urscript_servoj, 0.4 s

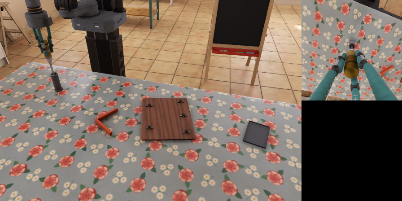R joints 15 -19 12 126 -13 47 -67, 493 -22 247, 2 -1 -100, -86 51 -2, 36. Torso joints 802. Base. Camera 1413 833 766, -76 -24 -60, -29 96 -1
servoj([0.2595, -0.3330, 0.2104, 2.2029, -0.2232, 0.8237, -1.1672])
rq_move(182)
set_torso([0.802])
set_base([0.000, 0.000, 0.0000])

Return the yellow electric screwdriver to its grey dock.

servoj([0.2619, -0.3322, 0.3409, 2.2819, -0.1459, 0.5826, -1.1110])
rq_move(255)
